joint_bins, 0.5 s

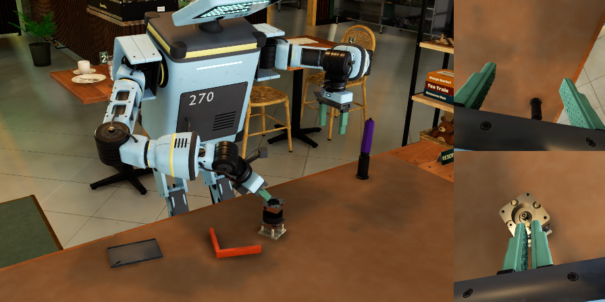R joints 83 37 -78 94 98 -56 -45, 491 -55 148, -3 66 -75, 100 2 -2, 6. L joints 103 51 -73 114 91 -103 -27, 438 238 287, 0 0 -100, -100 0 0, 80. Torso joints 465. Camera 1559 -826 870, -78 47 -40, 52 86 -1

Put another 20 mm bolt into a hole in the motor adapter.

124 124 128 122 128 129 118 12 128 128 128 128 128 128 128 185 128
